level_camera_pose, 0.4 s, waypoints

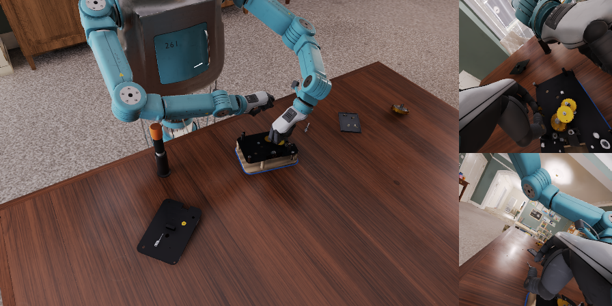R 127 822 1016, 36 86 37, 85 -46 24, 7, tips 18 31 107, 18 62 108, 7 44 74. L 174 839 873, 0 100 8, 80 -5 60, 1, tips 18 -33 106, 19 -55 108, 7 -44 69. Base. Camera 1698, 0 72 70, 100 0 0
R532706504536586537585454524007t500500500i500500500m500500500 L543710468500600508580495560001t500500500i500500500m500500500 B500500500

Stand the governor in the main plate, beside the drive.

L543716468500600508580495559000t500499499i499502499
